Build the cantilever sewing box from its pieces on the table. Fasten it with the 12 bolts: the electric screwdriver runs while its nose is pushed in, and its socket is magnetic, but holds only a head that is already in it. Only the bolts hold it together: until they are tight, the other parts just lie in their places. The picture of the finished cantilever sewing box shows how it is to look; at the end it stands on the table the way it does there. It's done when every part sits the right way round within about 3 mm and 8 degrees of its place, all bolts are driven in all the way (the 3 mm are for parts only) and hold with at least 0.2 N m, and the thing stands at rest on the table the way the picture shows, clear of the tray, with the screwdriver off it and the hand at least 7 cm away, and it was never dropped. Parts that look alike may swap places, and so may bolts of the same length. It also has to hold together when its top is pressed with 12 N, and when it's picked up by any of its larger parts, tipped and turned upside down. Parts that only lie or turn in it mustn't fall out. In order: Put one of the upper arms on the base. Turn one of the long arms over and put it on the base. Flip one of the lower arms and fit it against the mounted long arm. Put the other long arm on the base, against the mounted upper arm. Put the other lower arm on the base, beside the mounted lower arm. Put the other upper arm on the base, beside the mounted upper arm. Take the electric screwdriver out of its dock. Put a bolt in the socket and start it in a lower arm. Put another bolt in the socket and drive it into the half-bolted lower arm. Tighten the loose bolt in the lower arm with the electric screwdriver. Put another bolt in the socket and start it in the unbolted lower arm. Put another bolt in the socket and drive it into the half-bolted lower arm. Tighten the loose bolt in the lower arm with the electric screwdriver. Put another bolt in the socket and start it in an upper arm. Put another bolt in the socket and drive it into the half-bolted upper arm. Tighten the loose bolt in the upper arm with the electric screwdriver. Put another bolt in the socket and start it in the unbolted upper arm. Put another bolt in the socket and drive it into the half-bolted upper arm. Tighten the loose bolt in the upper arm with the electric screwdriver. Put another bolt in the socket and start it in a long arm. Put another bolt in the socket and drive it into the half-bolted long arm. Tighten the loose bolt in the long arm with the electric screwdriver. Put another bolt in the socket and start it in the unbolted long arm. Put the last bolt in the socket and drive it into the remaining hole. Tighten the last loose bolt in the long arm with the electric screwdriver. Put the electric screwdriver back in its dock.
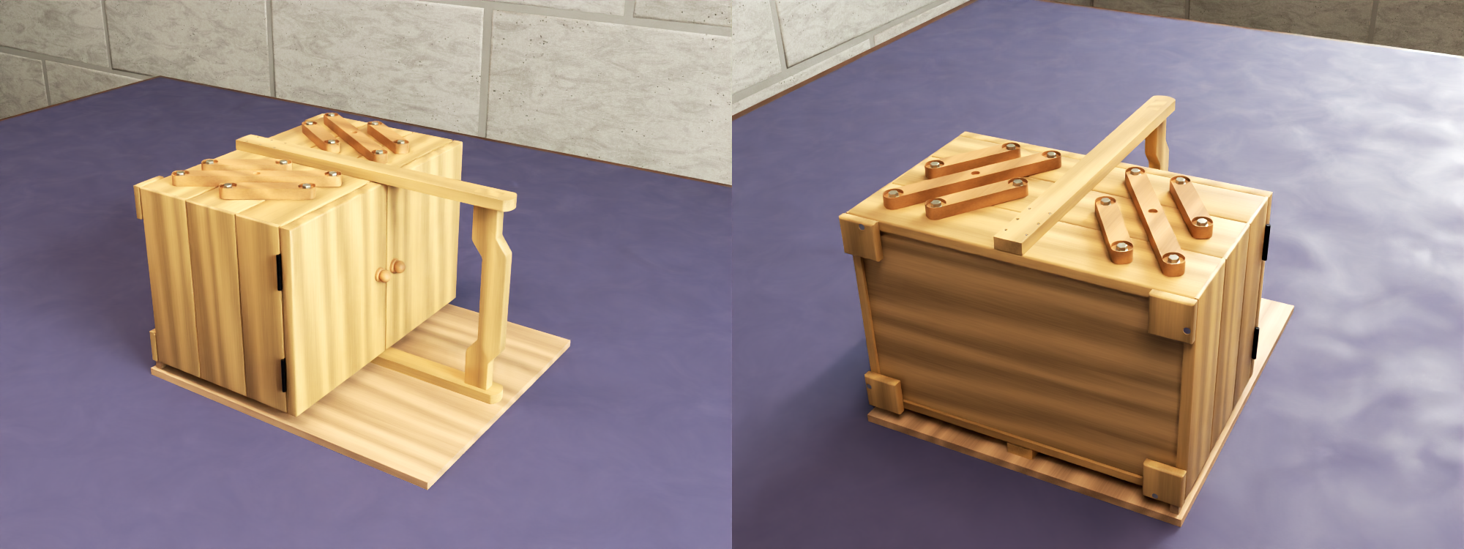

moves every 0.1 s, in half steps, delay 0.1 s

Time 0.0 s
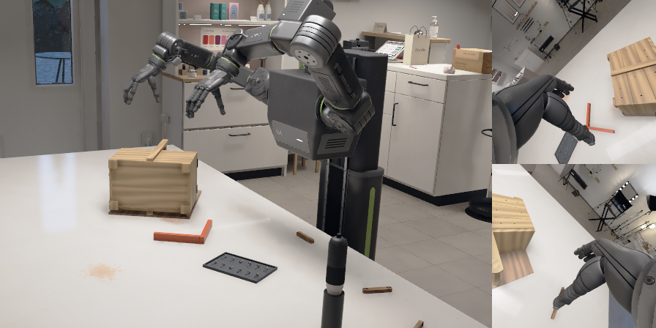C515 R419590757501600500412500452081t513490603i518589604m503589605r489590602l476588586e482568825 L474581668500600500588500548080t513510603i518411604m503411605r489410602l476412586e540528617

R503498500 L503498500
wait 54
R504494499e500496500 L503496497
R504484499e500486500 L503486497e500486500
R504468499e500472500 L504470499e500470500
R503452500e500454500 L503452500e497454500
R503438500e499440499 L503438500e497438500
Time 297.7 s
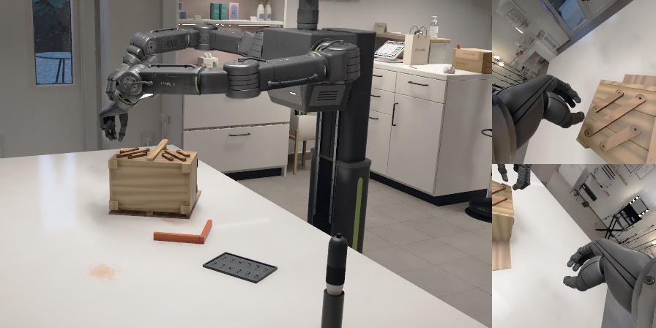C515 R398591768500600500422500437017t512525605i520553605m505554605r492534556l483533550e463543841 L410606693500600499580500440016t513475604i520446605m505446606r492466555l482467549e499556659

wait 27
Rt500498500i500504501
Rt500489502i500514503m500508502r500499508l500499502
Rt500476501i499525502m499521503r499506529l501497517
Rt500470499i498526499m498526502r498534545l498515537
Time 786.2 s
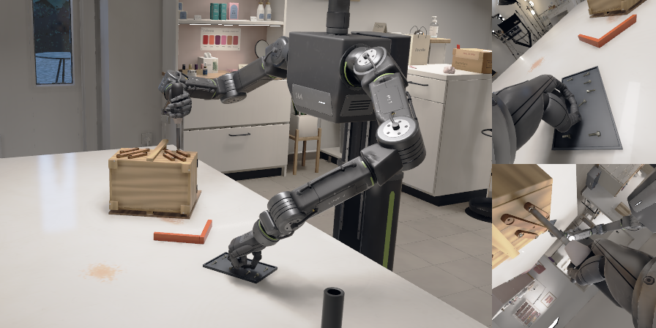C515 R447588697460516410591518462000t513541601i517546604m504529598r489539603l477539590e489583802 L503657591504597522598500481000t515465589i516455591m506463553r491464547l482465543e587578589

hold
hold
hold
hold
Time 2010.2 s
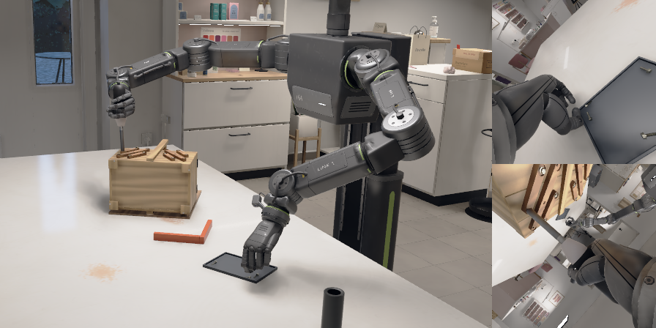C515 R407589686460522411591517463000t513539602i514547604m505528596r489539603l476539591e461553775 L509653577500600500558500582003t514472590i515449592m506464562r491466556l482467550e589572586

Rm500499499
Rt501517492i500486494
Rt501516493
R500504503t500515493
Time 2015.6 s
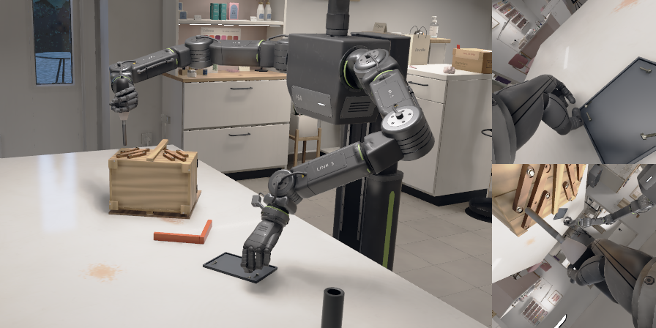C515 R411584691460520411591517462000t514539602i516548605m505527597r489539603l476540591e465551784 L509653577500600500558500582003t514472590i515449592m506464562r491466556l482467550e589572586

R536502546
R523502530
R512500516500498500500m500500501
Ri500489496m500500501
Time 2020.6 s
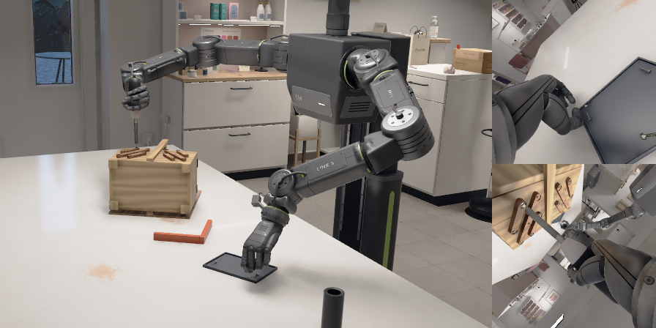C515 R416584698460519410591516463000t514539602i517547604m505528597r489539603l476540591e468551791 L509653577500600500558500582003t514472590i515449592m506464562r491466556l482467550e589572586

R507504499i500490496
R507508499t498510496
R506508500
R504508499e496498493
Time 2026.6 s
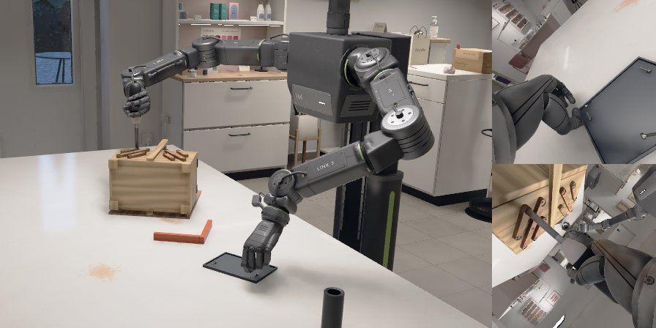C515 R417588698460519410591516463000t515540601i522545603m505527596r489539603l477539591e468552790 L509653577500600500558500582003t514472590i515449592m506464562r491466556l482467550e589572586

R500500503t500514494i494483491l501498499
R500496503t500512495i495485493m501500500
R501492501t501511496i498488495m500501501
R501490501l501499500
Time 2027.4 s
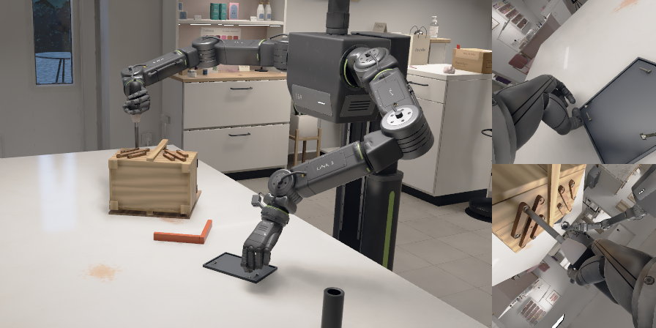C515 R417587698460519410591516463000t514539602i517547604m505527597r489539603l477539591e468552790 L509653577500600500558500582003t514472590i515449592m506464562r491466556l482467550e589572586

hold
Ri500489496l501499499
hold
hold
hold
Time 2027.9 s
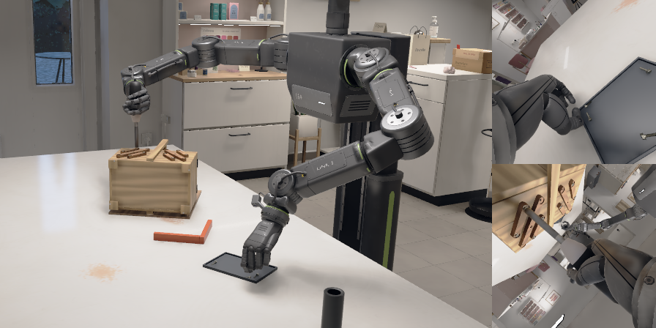C515 R416587698460519410591516463000t514539602i518547604m505528597r489539603l477540590e468552790 L509653577500600500558500582003t514472590i515449592m506464562r491466556l482467550e589572586

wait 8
Rl499500500
hold
hold
Rl500499500
hold
hold
hold
Rl501498500
hold
hold
hold
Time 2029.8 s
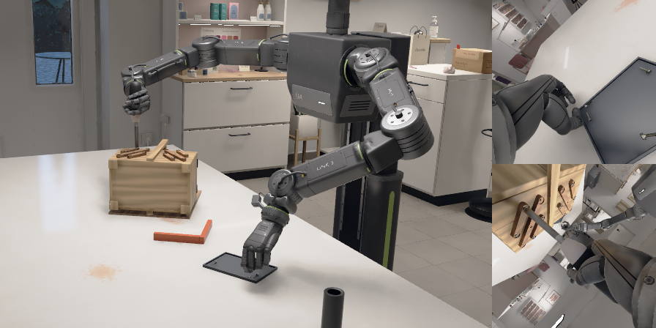C515 R416587698460519410591516463000t514539602i518547604m505528597r489539603l476540591e468552790 L509653577500600500558500582003t514472590i515449592m506464562r491466556l482467550e589572586

hold
Rl502498499
hold
Rt500510496
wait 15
Rl502498499
hold
hold
Rt499510497
Ri499488495
hold
Rt500511496i499489496l501499500
hold
hold
hold
hold
hold
hold
hold
hold
Rl502499499 L501500501500498500500
L501500501500492500500
L500502503500482500500
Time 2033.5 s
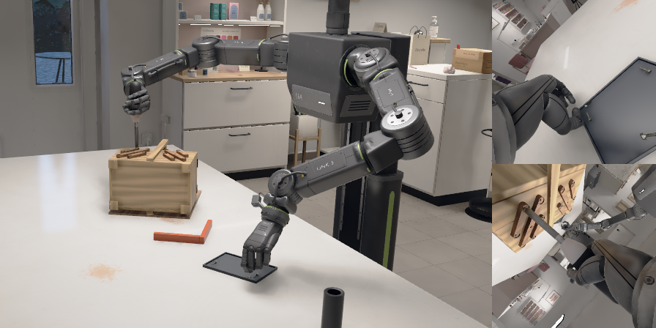C515 R416587698460519410591516463000t514539602i518547604m505528597r489539603l477539591e468552790 L509653577500600500557500582003t514472590i515449592m506464562r491466556l482467550e589572586

L497504506500470500500
L496508507500460500500
L494510508500456500500
L496510507499454501500
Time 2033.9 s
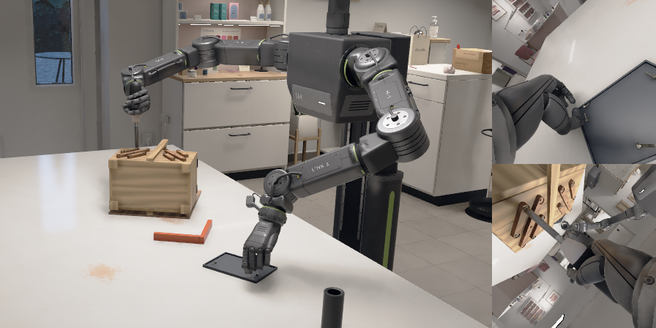C515 R416587698460519410591516463000t514539602i518547604m505528597r489539603l477539591e468552790 L508654578500600500543499591003t514472590i515449592m506464562r491466556l482467550e585575587

L496510507500458500500
L497510508500464500500
L498510504500476500500
Rl500499500 L500512503
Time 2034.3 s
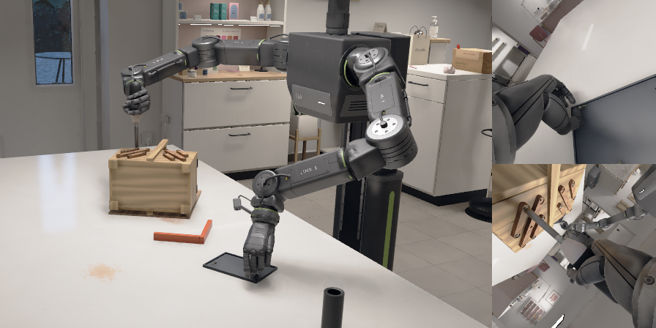C515 R416587698460519410591516463000t514539602i518547604m505528597r489539603l477539591e468552790 L507656579500600501521499598003t514472590i515449592m506464562r491466556l482467550e580579589

L501510501
L503508503
Rt499511496 L504504510
L504500516
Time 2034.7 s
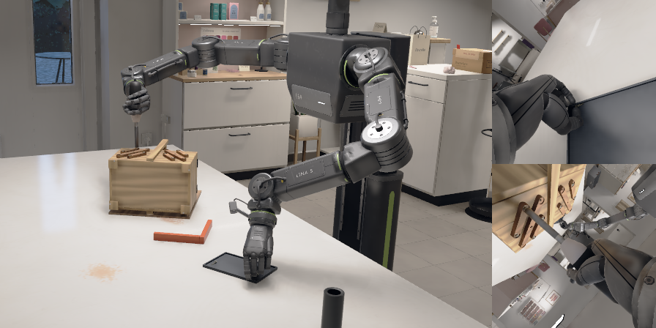C515 R416587698460519410591516463000t514539602i518547604m505528597r489539603l476539591e468552790 L507658579500600501517499598003t514472590i515449592m506464562r491466556l482467550e579580590

Rl502498499 L504498518
L502498517
L501500516
Rl501499500 L500500514
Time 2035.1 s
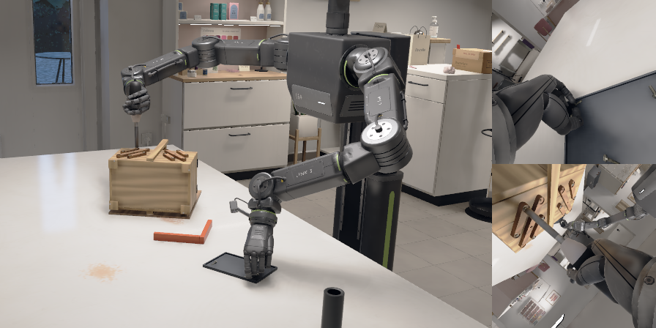C515 R416587698460519410591516463000t514539602i518547604m505528597r489539603l477539591e468552790 L507658582500600500517500598003t514472590i515449592m506464562r491466556l482467550e579581590

L497500514
L494498514
L493498513
L493498510
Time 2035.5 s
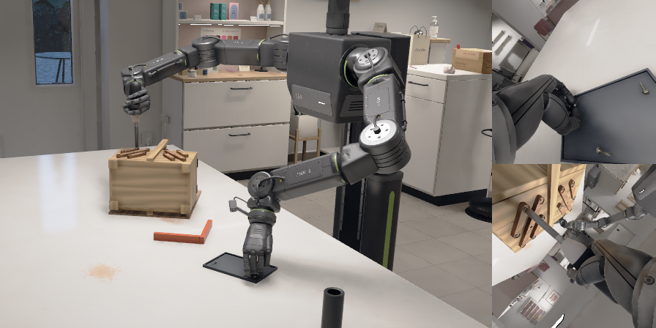C515 R416587698460519410591516463000t514539602i518547604m505528597r489539603l476540591e468552790 L507658584500600500518500598003t514472590i515449592m506464562r491466556l482467550e578582591

hold
hold
Rl502498499
L501500501
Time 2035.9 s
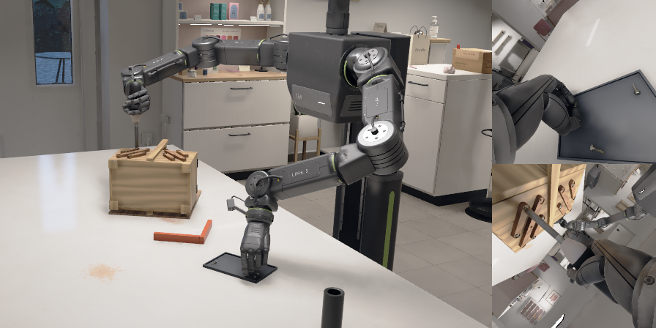C515 R416587698460519410591516463000t514539602i518547604m505528597r489539603l476539591e468552790 L506658585500600500518500598003t514472590i515449592m506464562r491466556l482467550e577582591

hold
hold
hold
hold
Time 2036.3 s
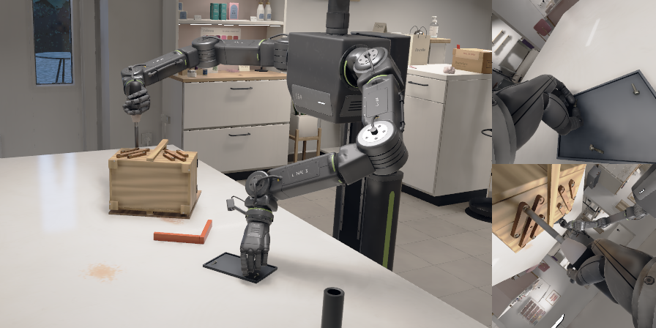C515 R416587698460519410591516463000t514539602i518547604m505528597r489539603l477539591e468552790 L505658585500600500517500598003t514472590i515449592m506464562r491466556l482467550e577582591

hold
hold
hold
Li500501500
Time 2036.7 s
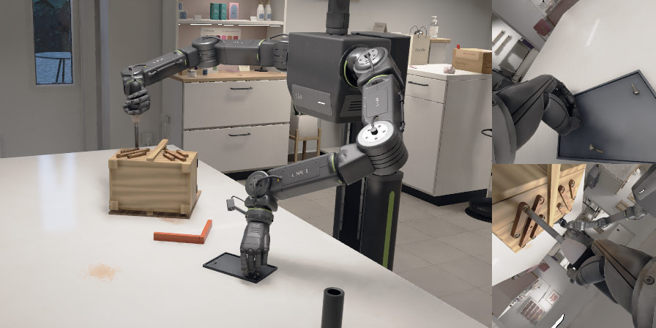C515 R416587698460519410591516463000t514539602i518547604m505528597r489539603l477539591e468552790 L505658585500600500518500598003t514472590i515449592m506464562r491466556l482467550e577582591

hold
hold
hold
hold
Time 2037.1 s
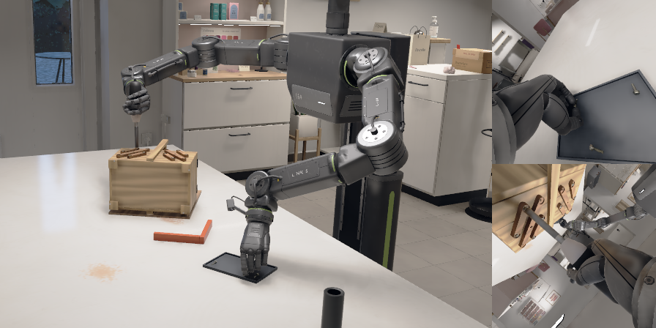C515 R416587698460519410591516463000t514539602i518547604m505528597r489539603l477539591e468552790 L505658585500600500518500598002t514472590i515450592m506464562r491466556l482467550e577582591

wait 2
L501496499i500499500
L501492499499502501500
L501488499498506504500
L501486499498512507500
L503488497498520513500
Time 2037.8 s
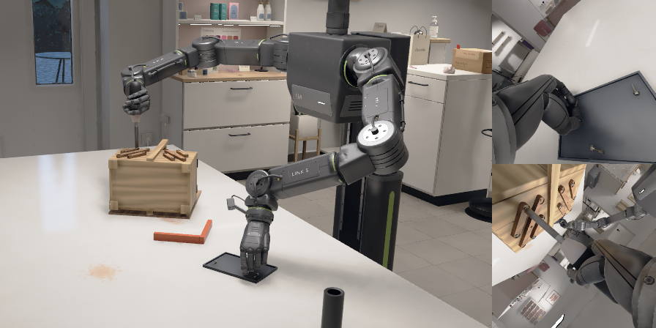C515 R416587698460519410591516463000t514539602i518547604m505528597r489539603l477539591e468552790 L505657585499600500519500598003t514472590i515449592m506464562r491466556l482467550e579581590

Rl501499500 L503490497497528520500
L503492497497534523500
L503494497495538524500e541480488
Rl502499499 L503496497495540524500
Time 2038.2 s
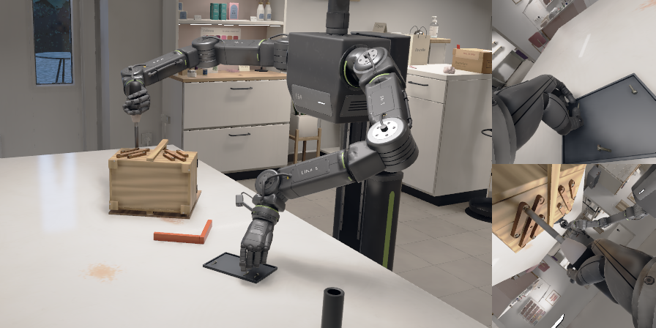C515 R416587698460519410591516463000t514539602i518547604m505528597r489539603l476540591e468552790 L505655585489599499534505594003t514472590i515449592m506464562r491466556l482467550e585579589

L503498497494542522500
R501496501 L503498497494544520500
Ri499489496 L503498497495544518500
L503498497494544517500
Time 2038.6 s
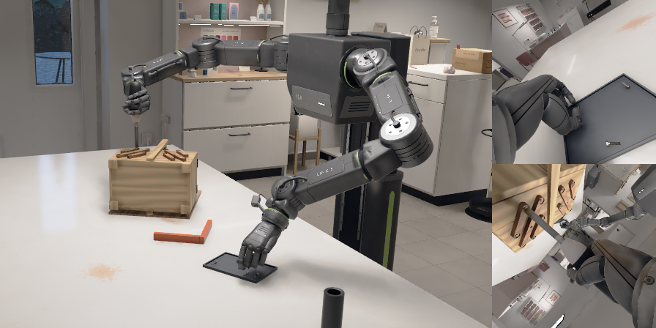C515 R416587698460519410591516463000t514539602i518547604m505528597r489539603l477539591e468552790 L504655584477597499554513583003t514472590i515449592m506464562r491466556l482467550e592576588

L503498497493544515500
L502498496493546513500
Ri500490496 L500496497494546511500
L500498497493546510500
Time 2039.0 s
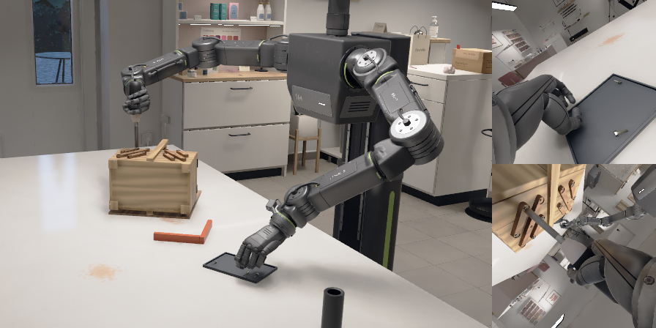C515 R416587698460519410591516463000t514539602i517547604m505528597r489539603l477539591e468552790 L504655584470595503572521566003t514472590i515449592m506464562r491466556l482467550e596574588

L502498496493546507500
Ri499489496 L502498496493548507500
Rl500499500 L500496497493548504500
L500496497493548501500
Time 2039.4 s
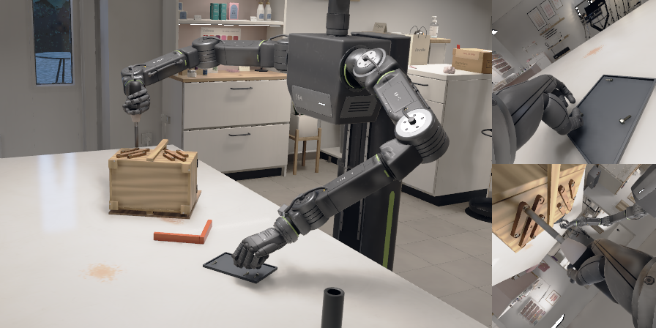C515 R416587698460519410591516463000t514539602i517547604m505528597r489539603l477539591e468552790 L503655583467594507586527544003t514472590i515449592m506464562r491466556l482467550e598574588

Ri500490496 L499498496493546498500
L499498496493546498500
L500496494493546498500
L500496494494548497500e486516502
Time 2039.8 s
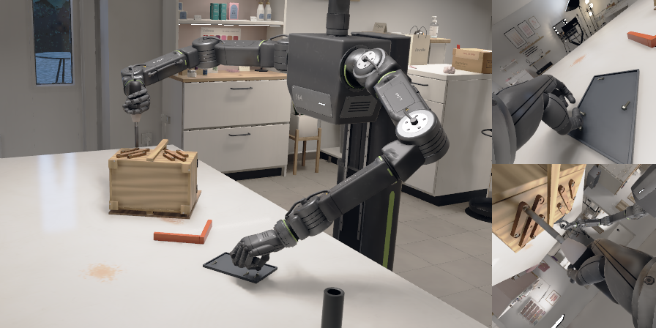C515 R416587698460519410591516463000t513539602i516547604m505528597r489539603l476540591e468552790 L503654583470595512594528518003t514472590i515449592m506464562r491466556l482467550e598575588

Re497494497 L500496494495548494500
Rm500500499 L499498496495546491500
L497498497495546489500
L494496497496546487500
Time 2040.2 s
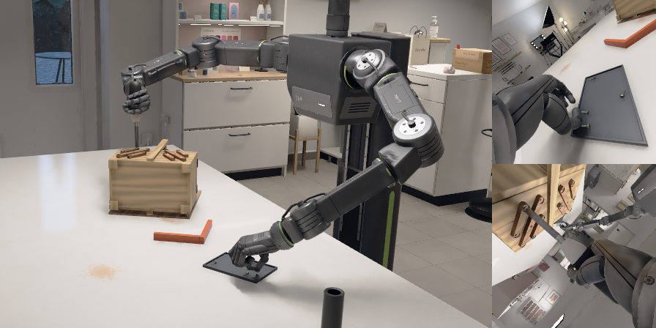C515 R416587698460519410591517463000t513539602i516547604m505528597r489539603l476540591e468551790 L503654582477596516597525491003t514472590i515449592m506464562r491466556l482467550e594577588

Rm500500501 L494496497495546486500
L494496497496544484500
L496496496498544483500
Rt499511496 L496494496498544480500
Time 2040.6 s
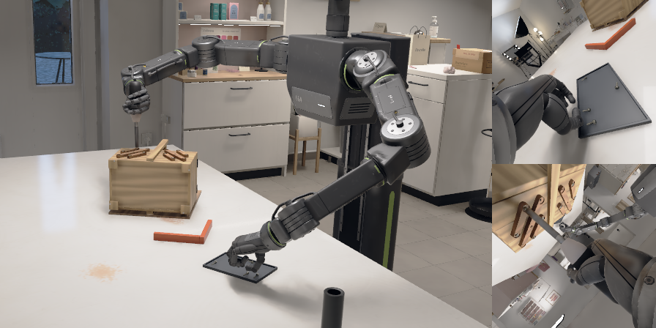C515 R416587698460519410591516463000t513539602i516547604m505528597r489539603l476540591e468551790 L502654582489598518593517466003t514472590i515449592m506464562r491466556l482467550e585578588

L496496498499542479500
L496494498499540479500
L496494498499536479500
L496494498499530482500
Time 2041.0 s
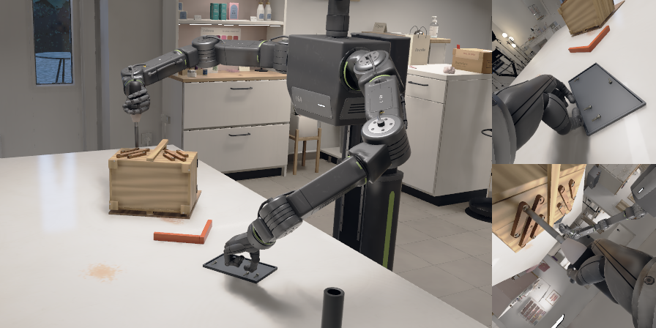C515 R416587698460519410591516463000t513539602i516547604m505528597r489539603l476540591e468551790 L502654581504598519583507445003t514472590i515449592m506464562r491466556l482467550e574578589

L499496499499522487500
L500498500500514492500
Rm500500499 L501498501499508496500
hold
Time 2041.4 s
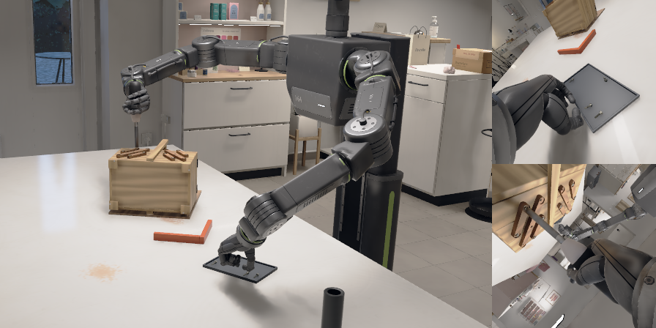C515 R416587698460519410591516463000t513539602i516547604m505528597r489539603l476540591e468551790 L502653581514598517576501435003t514472590i515449592m506464562r491466556l482467550e568578590

hold
hold
hold
hold
Rt498511496
Rm500500501
hold
Ri500491497
hold
hold
hold
hold
hold
hold
Rm500500499
hold
hold
hold
hold
Rm500500501
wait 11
L506502503497494503500
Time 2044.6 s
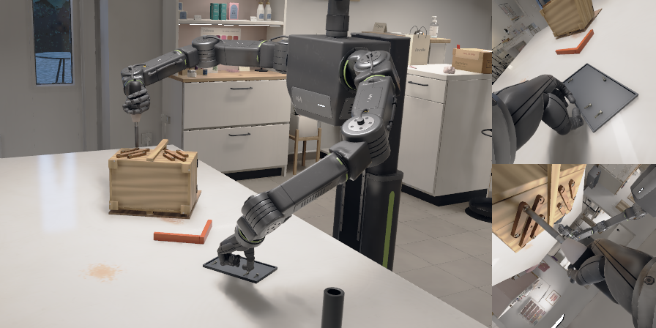C515 R416587698460519410591516463000t513539602i516547604m505528597r489539603l476540591e468551790 L502653581515598517576500435003t514472590i515449592m506464562r491466556l482467550e568578590

Rm500499499 L510504507491488505500
L515506513483480511500
L521508516478474515500
Ri501490497 L522510520477472519500
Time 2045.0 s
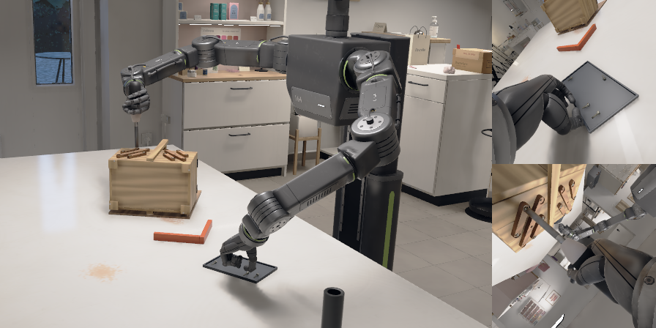C515 R416587698460519410591516463000t513539602i516547604m505527597r489539603l476540591e468551790 L503655582509599510581498442003t514472590i515449592m506464562r491466556l482467550e576576588

L521510519478472518500
L515512516485478514500
L510510510491488508500
Rm500501500 L505510506496494504500
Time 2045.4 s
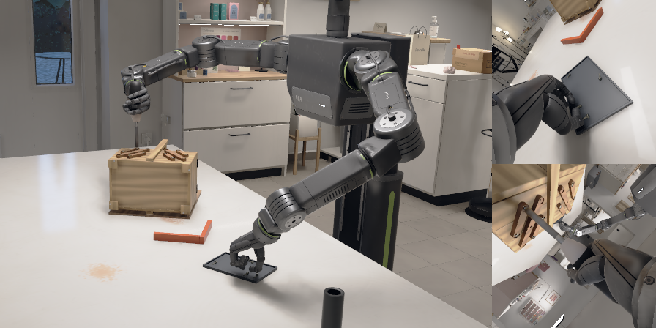C515 R416587698460519410591516463000t513539602i518548605m505527597r489539603l476540591e468551790 L505657584501600501588500453003t514472590i515449592m506464562r491466556l482467550e585574586

L503508503
L498504507
L491502511
Ri499489496m500500501 L488500511
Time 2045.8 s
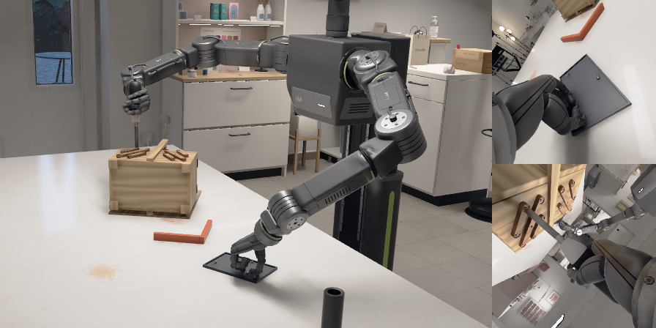C515 R416587698460519410591516463000t513539602i518548605m505528597r489539603l476540591e468551790 L505658585500600500589500454003t514472590i515449592m506464562r491466556l482467550e585574586

L487498510
L487498507
L487498507
Ri500490496m500500499 L487500504
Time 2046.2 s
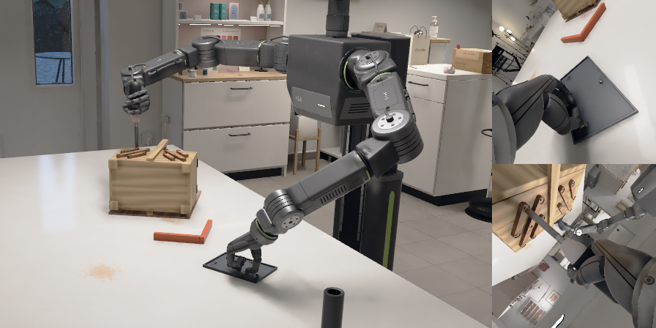C515 R416587698460519410591516463000t513539602i517547604m505528597r489539603l476540591e468551790 L502658586500600500589500454003t514472590i515449592m506464562r491466556l482467550e583575587

L487500501
L487498498
Rm500500501 L487498498
hold
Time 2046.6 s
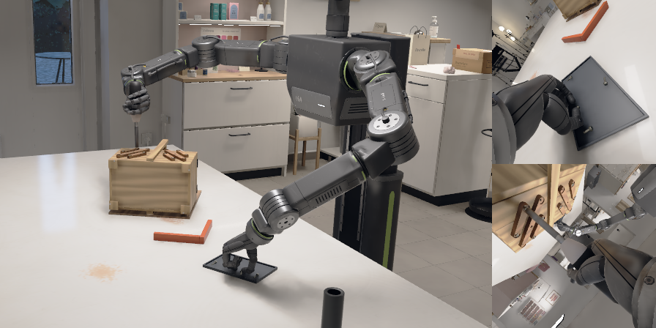C515 R416587698460519410591516463000t513539602i517547604m505528597r489539603l476540591e468551790 L500658586500600500589500454003t514472590i515449592m506464562r491466556l482467550e581576587

Rl502498499
L500498500
hold
hold
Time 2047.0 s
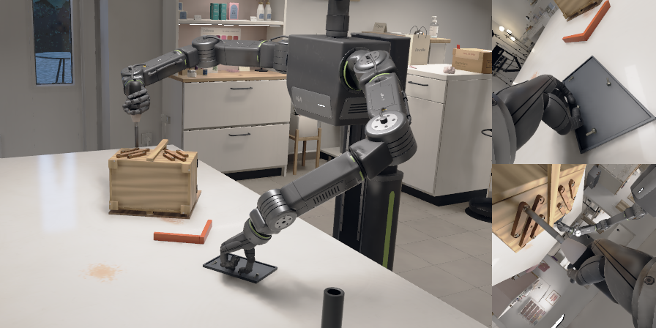C515 R416587698460519410591516463000t513539602i517547604m505527597r489539603l476540591e468551790 L499658586500600500589500454003t514472590i515449592m506464562r491466556l482467550e581576587

Rl501499500
Rm500499499
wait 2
L503496500
L503492500503498500500
L502486496504494499500
L503482492509488497500
L503480486514478495500
